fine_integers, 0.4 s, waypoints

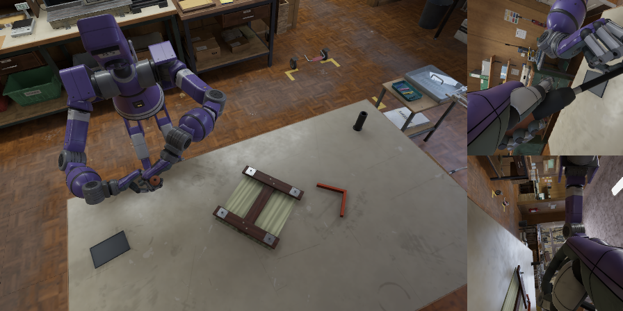R 543 -30 176, 40 72 -57, -68 65 34, 0, tips 17 39 107, 19 52 108, 6 45 65, -10 42 57. L 666 -16 280, 62 -19 -76, 10 98 -17, 0, tips 65 -96 79, 21 -30 71, 5 -26 63, -11 -25 56. Base. Camera 1227 100 1119, -58 19 -79, 37 93 -5
54300,-3008,17638,-7173,21907,8140,0,1727,3910,10669,1907,5196,10781,625,4471,6466,-976,4207,5743,66603,-1590,27963,447,24467,-2493,0,6485,-9577,7898,2131,-2978,7060,537,-2570,6334,-1123,-2490,5590,0,0,0

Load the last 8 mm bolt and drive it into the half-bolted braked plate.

53872,-3112,16896,-7170,21908,8134,0,1789,4291,10481,1981,4821,10561,625,4367,6585,-978,4208,5796,66551,-1580,28075,428,24529,-2503,0,6428,-9630,7981,2139,-2960,6864,565,-2889,6057,-1129,-2743,5193,1,4,1
